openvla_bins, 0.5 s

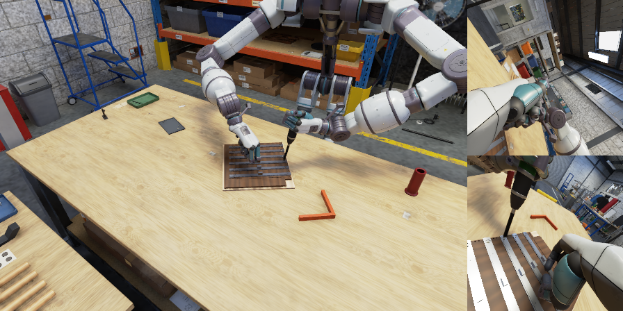R 67 19 1277, 3 80 60, 54 49 -68, 1, tips 24 43 133, 27 74 135, 8 54 93. L 192 -177 1207, -81 -49 32, 56 -49 67, 0, tips 71 -123 96, 31 -47 86, 7 -43 80. Base. Camera 844, -3 -80 -60

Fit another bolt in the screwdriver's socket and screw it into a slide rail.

128 128 128 128 128 128 0 128 128 128 128 128 128 128 128 128 128 126 126 128 128 128 0 128 128 128 128 128 128 128 129 127 128 128 128
